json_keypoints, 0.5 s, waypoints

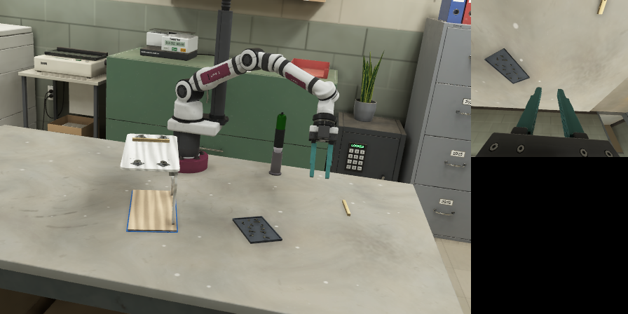R 353 495 169, 48 5 -88, -3 100 4, 32. Camera 1778 473 669, -94 -15 -32, -19 98 9
{"arm": {"points": [295.7, 489.4, 274.4, 353.7, 469.2, 168.0, 352.4, 521.5, 170.3]}}

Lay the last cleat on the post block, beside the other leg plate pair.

{"arm": {"points": [135.5, 557.4, 215.9, 200.3, 550.6, 111.7, 184.6, 600.5, 111.8]}}
